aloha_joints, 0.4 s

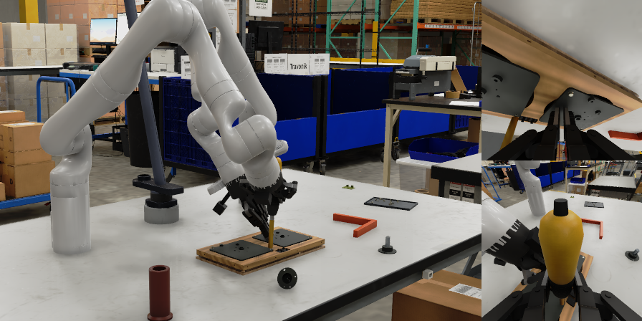R joints 13 50 9 87 -56 84 -39, 461 -33 918, -43 71 -55, 86 50 -3, 31. L joints 77 44 20 109 31 33 63, 392 18 813, 44 25 -87, -49 87 0, 5. Camera 1469 -1156 1275, -69 70 -18, 71 71 1
[1.336, 0.763, 0.353, 1.907, 0.536, 0.581, 1.092, 0.06, 0.230, 0.875, 0.151, 1.511, -0.971, 1.468, -0.683, 0.36]

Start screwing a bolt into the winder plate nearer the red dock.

[1.334, 0.779, 0.352, 1.912, 0.537, 0.565, 1.088, 0.08, 0.168, 0.917, 0.124, 1.514, -0.992, 1.504, -0.601, 0.00]
